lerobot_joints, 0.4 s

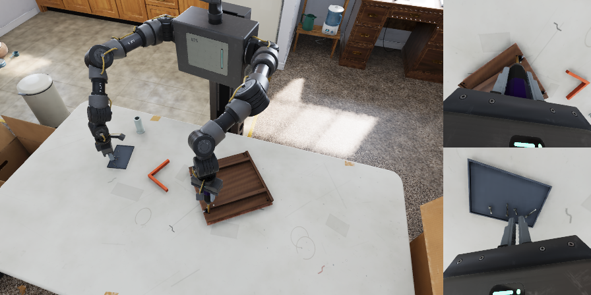R joints 95 18 -144 70 -40 21 -171, 616 -293 34, 0 0 -100, 64 77 0, 8. L joints 102 16 -130 55 -65 30 -49, 670 286 179, 0 0 -100, 0 -100 0, 33. Torso joints 737. Base. Camera 1174 589 1166, -58 -28 -76, -45 89 1
{"right_j1.pos": 95.0, "right_j2.pos": 18.0, "right_j3.pos": -144.3, "right_j4.pos": 69.6, "right_j5.pos": -40.2, "right_j6.pos": 20.8, "right_j7.pos": -171.2, "right_grip.pos": 7, "left_j1.pos": 102.4, "left_j2.pos": 15.7, "left_j3.pos": -130.1, "left_j4.pos": 55.0, "left_j5.pos": -65.3, "left_j6.pos": 30.2, "left_j7.pos": -48.6, "left_grip.pos": 30, "t1.pos": 737.4, "forward.pos": 0.0, "left.pos": 0.0, "turn_left.pos": 0.0}

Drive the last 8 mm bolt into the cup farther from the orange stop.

{"right_j1.pos": 95.3, "right_j2.pos": 18.1, "right_j3.pos": -144.3, "right_j4.pos": 69.9, "right_j5.pos": -40.4, "right_j6.pos": 20.8, "right_j7.pos": -171.1, "right_grip.pos": 8, "left_j1.pos": 101.3, "left_j2.pos": 15.9, "left_j3.pos": -128.0, "left_j4.pos": 54.1, "left_j5.pos": -66.8, "left_j6.pos": 28.5, "left_j7.pos": -49.8, "left_grip.pos": 0, "t1.pos": 735.1, "forward.pos": 0.0, "left.pos": 0.0, "turn_left.pos": 0.0}
